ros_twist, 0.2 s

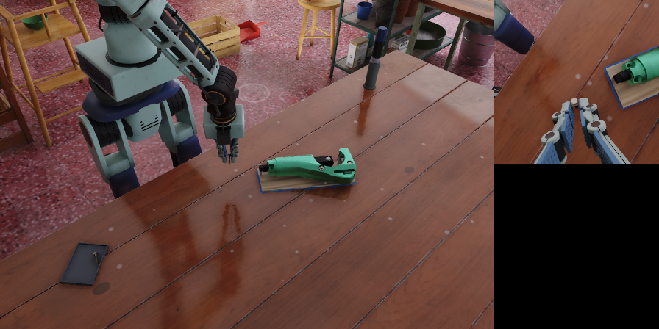R 353 67 113, -19 22 -96, 66 75 4, 11. Base. Camera 1043 -471 880, -56 49 -68, 66 75 0

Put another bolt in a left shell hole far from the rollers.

twist: {linear: {x: 0.114, y: 0.172, z: 0.066}, angular: {x: 0.39, y: 0.51, z: -0.14}}
gripper: {position: 0.000}
cmd_vel: {linear: {x: 0.000, y: 0.000}, angular: {z: 0.00}}
